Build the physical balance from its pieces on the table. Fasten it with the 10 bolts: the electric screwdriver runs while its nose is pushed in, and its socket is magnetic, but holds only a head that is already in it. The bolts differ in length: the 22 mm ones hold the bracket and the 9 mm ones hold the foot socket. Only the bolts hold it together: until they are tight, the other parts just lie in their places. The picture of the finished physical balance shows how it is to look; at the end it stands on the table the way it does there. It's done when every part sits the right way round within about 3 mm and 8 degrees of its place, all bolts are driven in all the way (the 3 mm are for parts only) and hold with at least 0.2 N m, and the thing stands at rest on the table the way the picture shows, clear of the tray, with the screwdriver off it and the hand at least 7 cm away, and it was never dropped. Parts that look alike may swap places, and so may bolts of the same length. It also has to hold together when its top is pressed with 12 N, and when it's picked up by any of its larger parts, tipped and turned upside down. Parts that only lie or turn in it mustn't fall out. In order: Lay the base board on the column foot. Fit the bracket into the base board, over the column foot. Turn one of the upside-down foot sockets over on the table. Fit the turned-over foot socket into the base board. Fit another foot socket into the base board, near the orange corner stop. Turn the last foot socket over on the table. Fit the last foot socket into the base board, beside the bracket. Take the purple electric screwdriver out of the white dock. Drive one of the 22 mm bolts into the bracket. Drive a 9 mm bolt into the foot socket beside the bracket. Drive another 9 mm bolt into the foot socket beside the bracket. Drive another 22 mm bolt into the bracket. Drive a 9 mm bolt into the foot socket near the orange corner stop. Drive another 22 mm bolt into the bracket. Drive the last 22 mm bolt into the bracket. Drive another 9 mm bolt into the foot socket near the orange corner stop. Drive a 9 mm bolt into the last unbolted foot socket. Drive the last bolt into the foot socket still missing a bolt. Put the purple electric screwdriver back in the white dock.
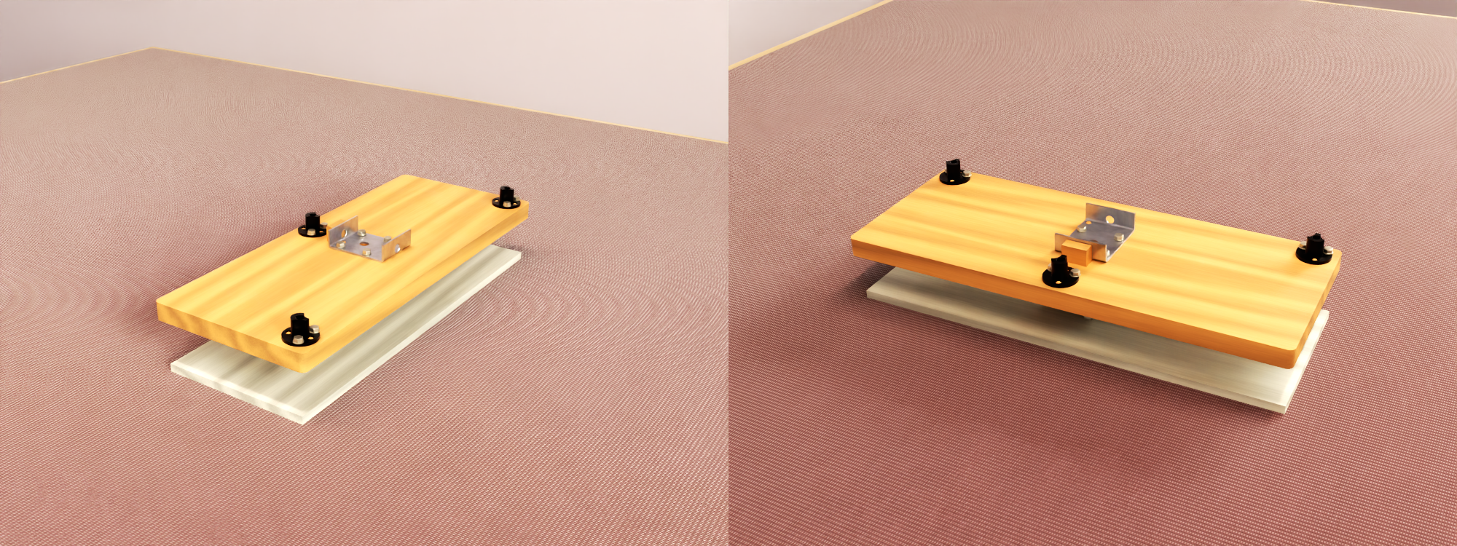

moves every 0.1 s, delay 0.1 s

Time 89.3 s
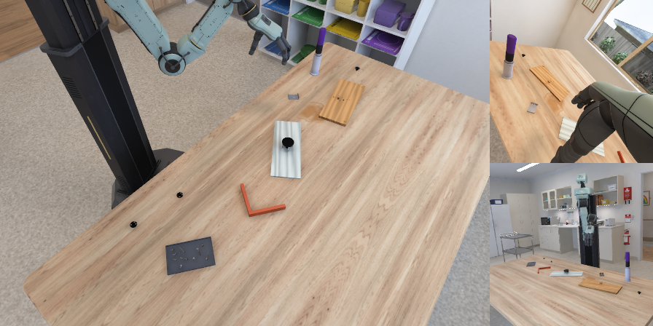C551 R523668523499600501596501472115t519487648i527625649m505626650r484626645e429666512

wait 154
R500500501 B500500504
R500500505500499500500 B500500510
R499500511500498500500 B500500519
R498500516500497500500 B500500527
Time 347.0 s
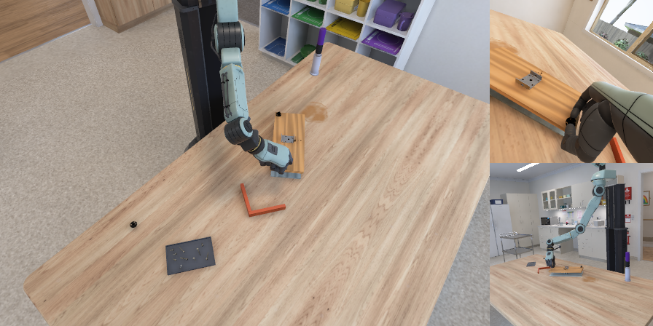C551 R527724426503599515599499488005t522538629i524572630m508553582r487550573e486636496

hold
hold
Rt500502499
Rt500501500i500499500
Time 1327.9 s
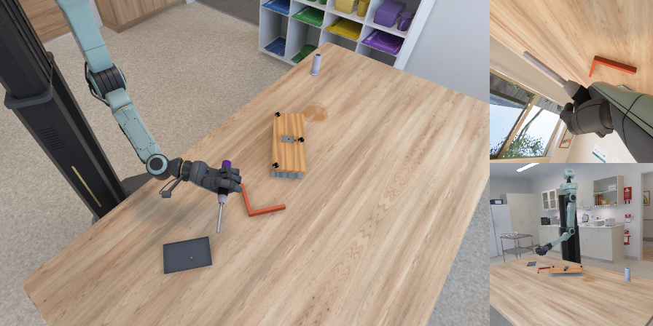C551 R496681379579444474559580509000t544576623i527549577m507548577r487545570e387653459

R489496478518504498500m499508495
R489497477518504497500r500502497
R489497476518504497500
R489498476518503497500m500508495
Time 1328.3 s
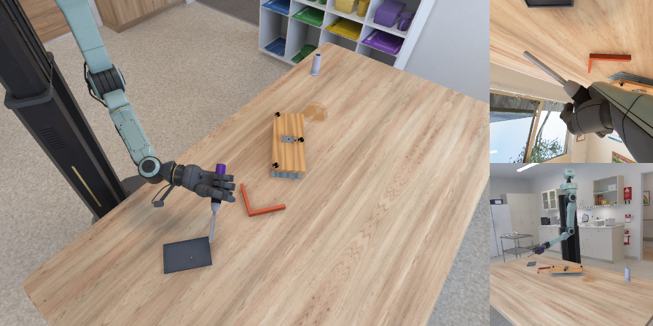C551 R491680368575451455564572527000t544576623i527549577m506548577r487545570e387653457

R488498476517504497500i501507493
R488500476517504497500
R488501475518504496500
R488502475518504496500
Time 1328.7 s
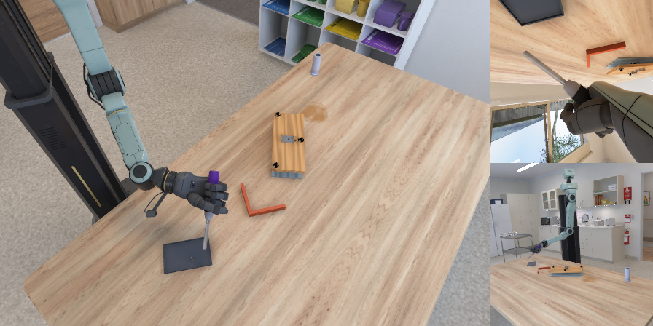C551 R485680356570461440569559542000t544576623i527549577m507548577r487545570e388653453

R487504476518504496500
R486504475518504496500r499502498
R486505476518504496500
R485506476518504496500m500508495
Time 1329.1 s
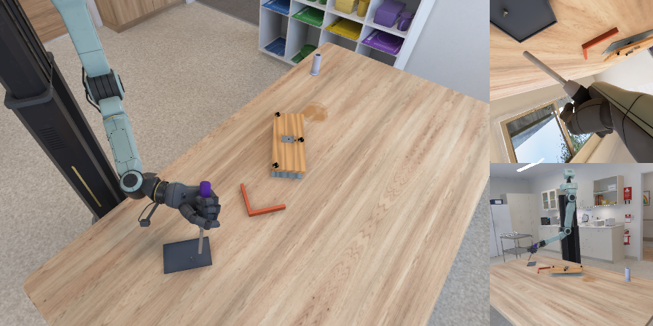C551 R479683345564475427575541552000t544576623i527549577m507548577r486545571e389651447

R485507477517504496500
R490504484511503497500
R496501494505501499500
hold
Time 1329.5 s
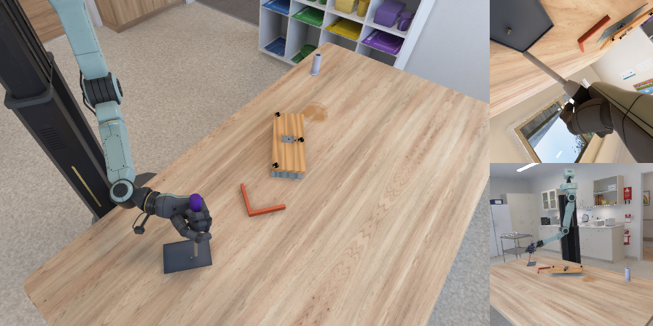C551 R474686337560485422579528555000t544576623i527549577m507548577r486545571e389650442

hold
Rr500502497
R499500498502500500500
R493504489509502498500
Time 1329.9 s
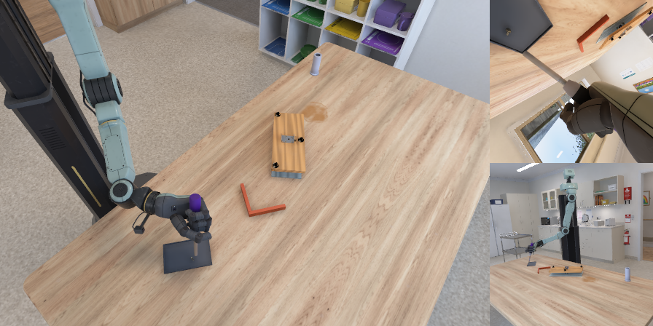C551 R474686337560486421579528555000t544576623i527549577m507548577r486545571e389650442

R486507480515503496500
R483509476518504495500r500503497
R484510478517504495500
R489512487511502497500
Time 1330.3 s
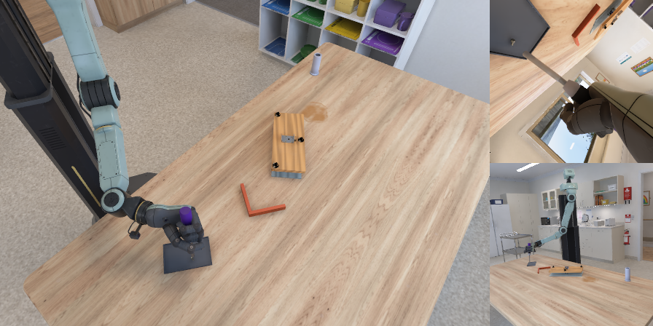C551 R468690328556501417583508555000t544576623i527549577m507548577r487545571e390648434

R495513494506501499500
R499508498
R500502500
Ri500508493
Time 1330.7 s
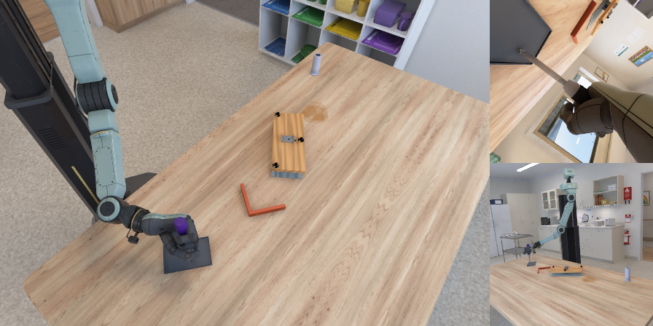C551 R466694326555504416583505555000t544576623i527549577m507548577r487545571e390646431

hold
Rm500509496
hold
Rr500502497
hold
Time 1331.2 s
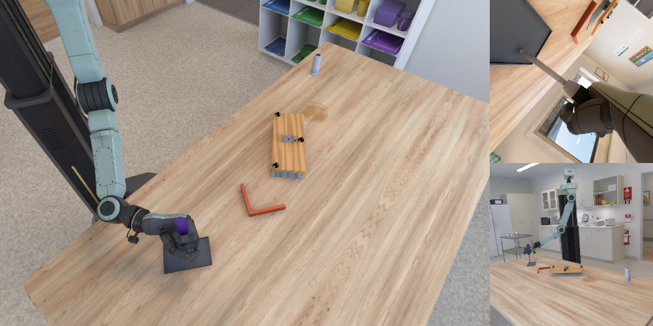C551 R466694326555504416583505555000t544576623i527549578m508548577r487545571e390646431

hold
hold
Ri501507493
hold
Rm501508495
hold
hold
hold
Rm500508495
hold
Rm499508495
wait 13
Rm500508494
hold
hold
Rm500508495
hold
hold
hold
hold
hold
hold
hold
hold
hold
hold
hold
hold
Rr500501498
Ri501507492
hold
hold
hold
Rr500502497
Ri501507493
hold
hold
hold
Rm500509496
hold
hold
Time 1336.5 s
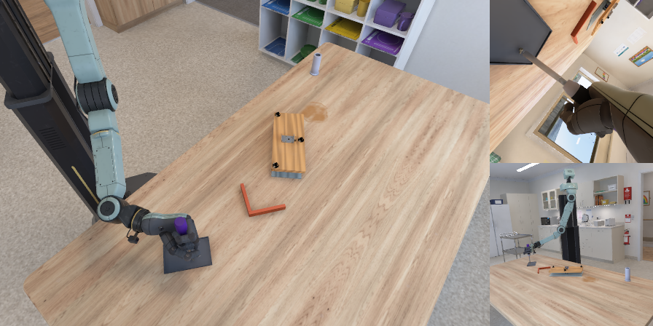C551 R466694326555504416583505555000t544576623i527549578m507548578r487545571e390646431

Rr499502497
hold
Rm500508495
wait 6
Rr500503498
Ri500507493
hold
Rr500502497
hold
R500501501501498500500
R500504502501496500500
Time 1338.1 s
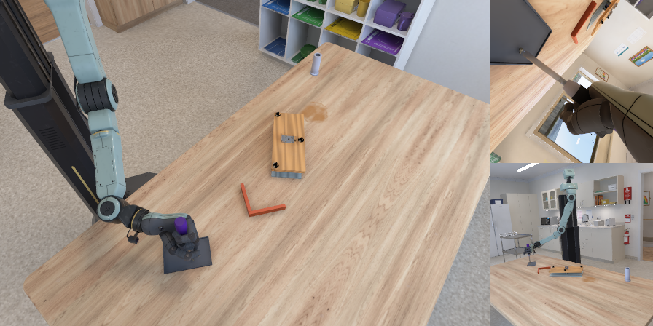C551 R466694326555504417583505555000t544576623i527549578m507548577r487545571e390646430

R500505500501496500500
R501505499
R497503497500504501500
R491502496500512501500
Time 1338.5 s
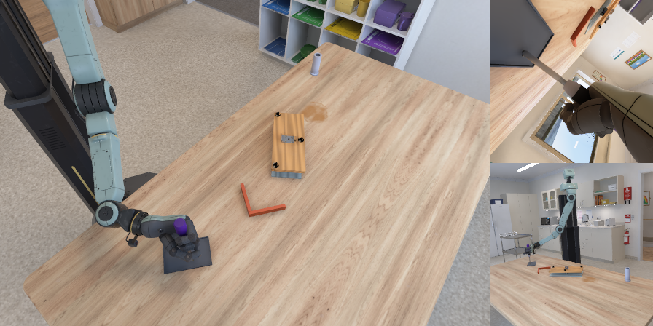C551 R467696326558504419581504558000t544576623i527549577m507548577r487545571e390645428

R486502495500517500500m499508495
R483502495500518500500
R483502496499518500500
R483502497499518501500
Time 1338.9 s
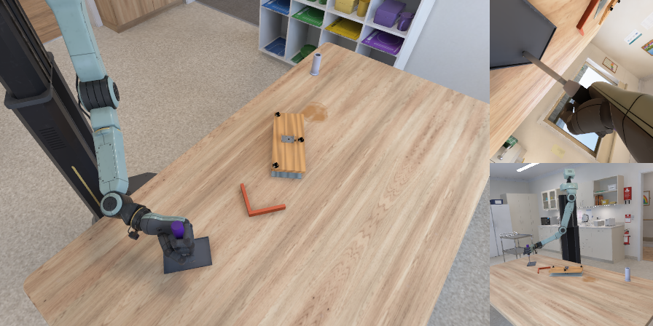C551 R460696323537505407593504537000t544576623i527549577m506548577r487545571e389649439

R483502498499518501500
R482501499499519500500
R484501499499517500500m500508496
R487502500499514501500i501507493
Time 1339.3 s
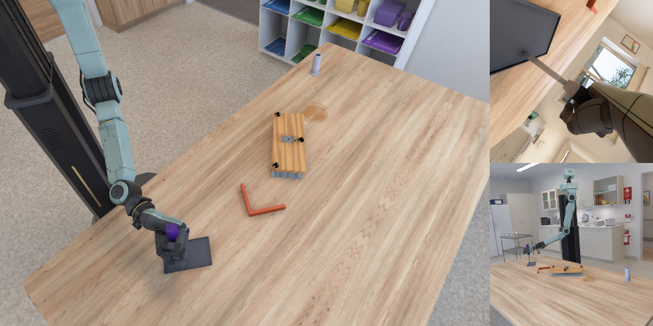C551 R452696321511506401599504511000t544576623i527549577m506548577r487545571e388652448

R488501500499512501500r501502497
R491500501499510501500m501508495
R494498503
R498496503499500501500
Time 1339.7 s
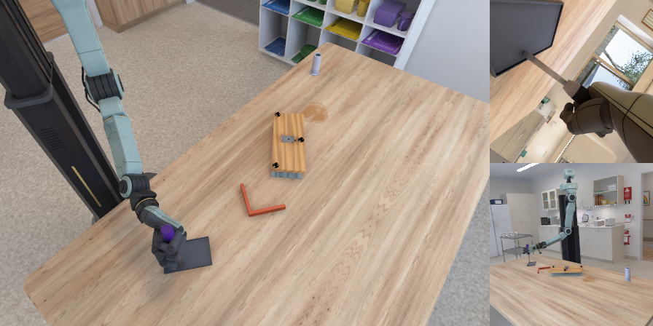C551 R447696320495506400600504495000t544576623i527549577m507548577r487545570e388652451

R501494501499496500500
R504495499500492500500r499502498
R506497499500488500500
R507499499500486500500
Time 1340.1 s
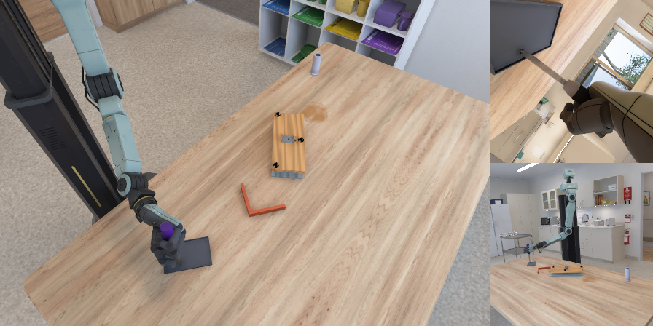C551 R448694321503504400600505504000t544576623i527549577m507548577r487545570e387652450

R508500499501485500500
R509500499501483500500
R509501500501481500500
R508501501501481500500m499509496
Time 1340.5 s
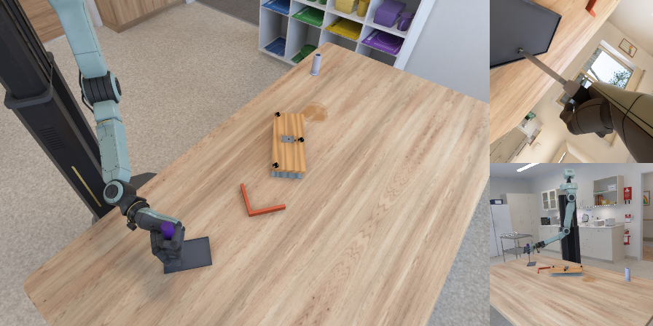C551 R453694321527503404596505528000t544576623i527549577m507548577r487545571e387650441

R509500502502481500500
R509500502501481500500
R509500502501481500500
R508500502501482500500
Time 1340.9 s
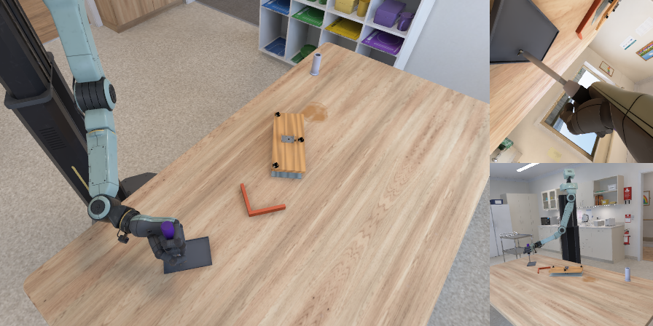C551 R458695323553503415584505553000t544576623i527549577m507548577r487545571e388645427

R505500501501487501500
R502501500m500508495
R502503499
R502504499501500500500i501508494
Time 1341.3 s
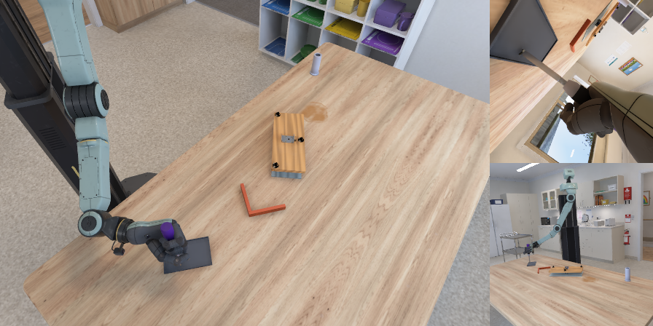C551 R460696324565504424576505565000t544576623i527549577m507548577r487545571e388641418

R496503496501505500500
R489503494501513501500
R485502494500517500500
R483501496499518500500
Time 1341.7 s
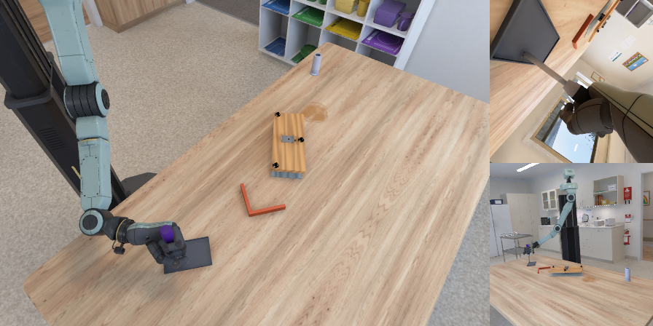C551 R457697321556506417583504556000t544576623i527549578m507548577r487545571e387645426

R482502496499519500500i501507493
R482502495499519500500
R482501495498519500500
R483501496498518501500
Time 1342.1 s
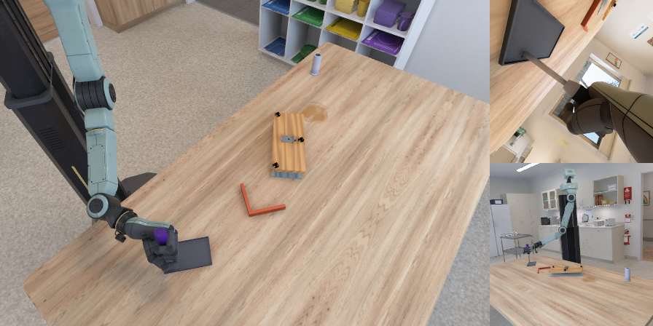C551 R449697318531506405595504531000t544576623i527549578m507548577r487545571e387650439

R483501497499518501500
R483501497499517500500
R484501497498516500500m501508495
R485501497498514501500
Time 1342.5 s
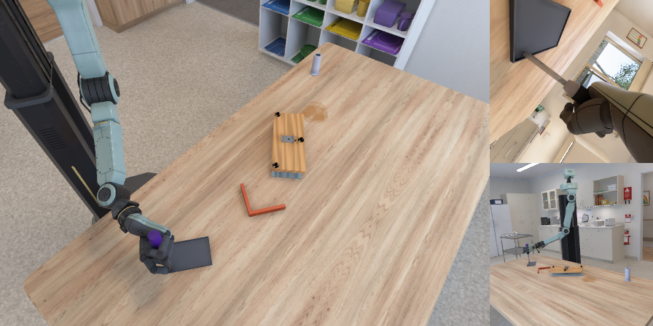C551 R441696316506506400600504506000t544576623i527549578m507548577r487545571e386651446

R489500499499510501500
R495496501
R500494502497499502500m500508495
R505493504496495502500
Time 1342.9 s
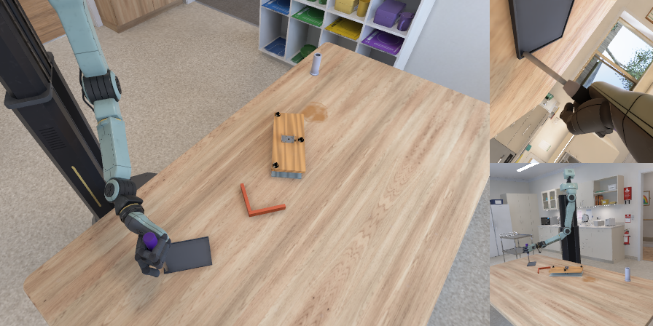C551 R437696315495505400600505495000t544576623i527549578m508548577r487545571e386652449

R509494507495490504500
R512495509493486505500
R514496511493485506500m499508495
R515498511494485507500
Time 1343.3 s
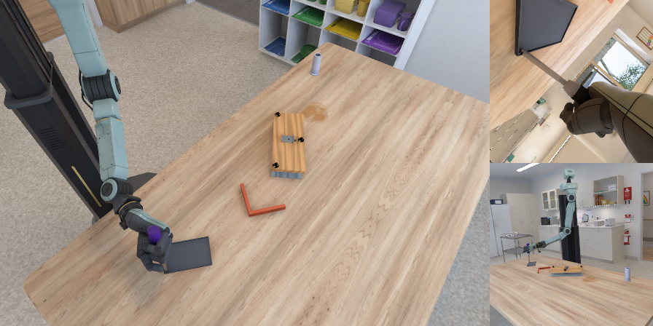C551 R442693319511496401599512510000t544576623i527549578m507548577r487545571e386652448

R516499512494484508500
R517499513494484508500
R516500513495484509500
R516501514495485510500
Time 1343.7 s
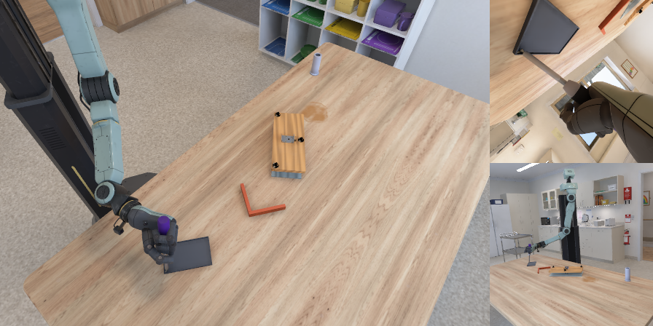C551 R450692325535488407592526531000t544576623i527549578m507548577r487545571e385651446

R515503514496485510500
R515504514496485510500
R515504514496485510500
R515505514497485511500r500501497
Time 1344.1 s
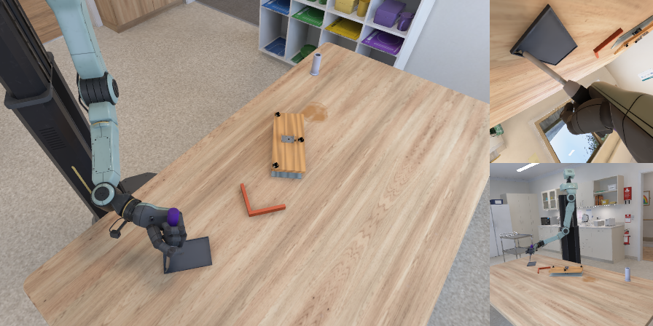C551 R458694332556488418578542547000t544576623i527549578m507548577r487545571e386651443

R514507514497486512500
R513507514497486513500
R512508514497486513500i500507493
R511509514498487513500
